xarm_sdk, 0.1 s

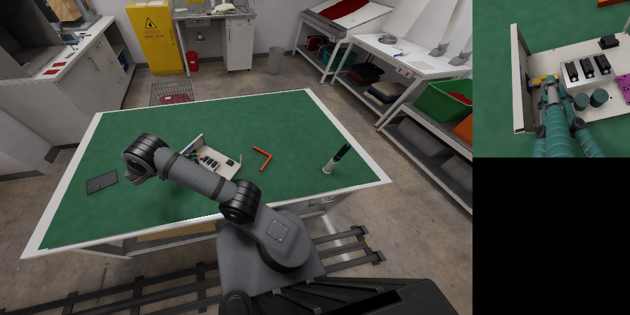R 569 271 84, 57 -61 -56, -44 -80 42, 9. Base. Camera 12 152 771, 58 -13 -80, -22 -98 0
arm.set_servo_cartesian([569.3, 270.9, 84.4, 143.2, -45.9, -0.7])
arm.set_gripper_position(58)
base.move(0.0, 0.0, 0.0)

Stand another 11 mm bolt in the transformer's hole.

arm.set_servo_cartesian([568.8, 273.1, 82.4, 141.3, -47.1, 0.7])
arm.set_gripper_position(40)
base.move(0.0, 0.1, 0.0)
